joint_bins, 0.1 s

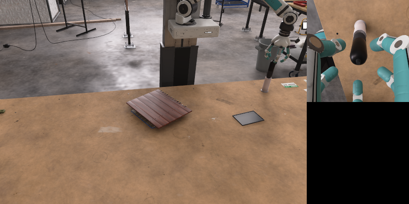R joints -51 46 79 0 59 111, 451 480 243, -5 -5 -100, 49 -87 2, 70, tips 0 -43 147, 41 -13 147, 25 35 146, -25 35 146, -41 -14 146. Torso joints 770. Base. Camera 1737 -473 864, -82 12 -56, 14 99 0

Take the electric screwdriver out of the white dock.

128 133 128 128 123 128 114 128 128 128 128 128 128 128 128 128 128 128 128 128 128 128 128 128 128 128
